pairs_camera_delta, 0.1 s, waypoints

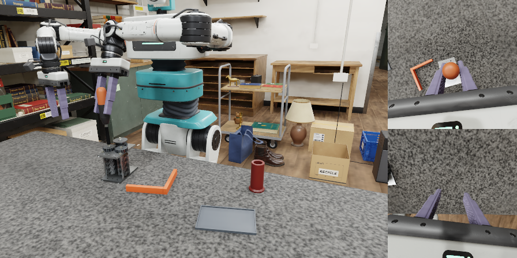R -522 -56 1063, 2 95 32, -83 -16 53, 60. L -294 -61 879, -15 99 -3, -89 -12 44, 31. Base. Camera 451, -3 -95 -32

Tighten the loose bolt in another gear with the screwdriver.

R: position x=+0 y=+1 z=-1 rotation rx=-0.3 ry=+0.5 rz=-0.3 grip=+1 | L: position x=+1 y=+4 z=+1 rotation rx=-0.3 ry=-0.5 rz=+0.0 grip=-31 | base forward=+0 left=+0 turn_left=+0.0
